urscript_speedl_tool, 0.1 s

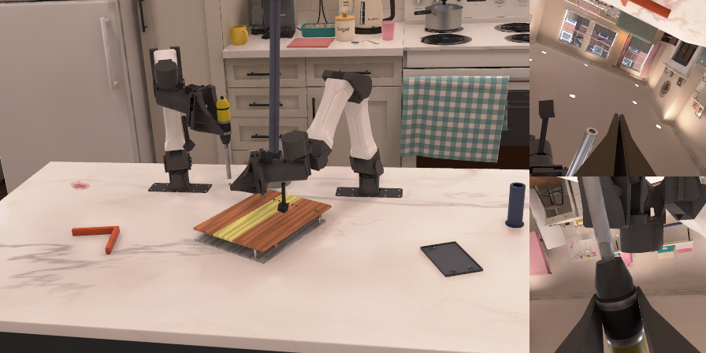R -138 563 1701, 86 17 -48, 49 -1 87, 32. L -120 716 1683, -99 7 14, -12 21 -97, 1. Camera 1634, -2 38 93, 100 6 0

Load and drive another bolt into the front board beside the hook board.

speedl(in_tool([0.000, 0.000, 0.000, 0.00, 0.00, 0.00]), a=5) # right
rq_move(162) # right
speedl(in_tool([-0.003, -0.009, 0.001, 0.03, -0.01, -0.11]), a=5) # left
rq_move(255) # left
